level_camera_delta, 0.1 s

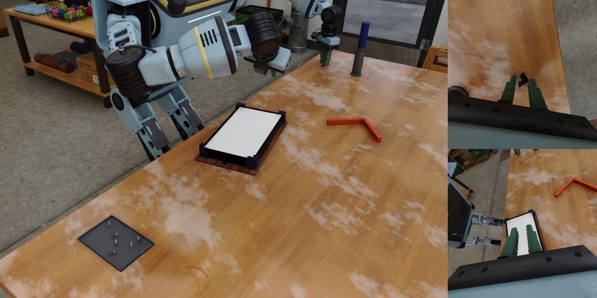R 124 396 1001, 19 69 70, 89 18 -43, 18. L 455 625 1680, 0 100 -1, -34 0 94, 25. Base. Camera 645, 0 55 84, 100 0 0

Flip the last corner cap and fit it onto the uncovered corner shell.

L500504500
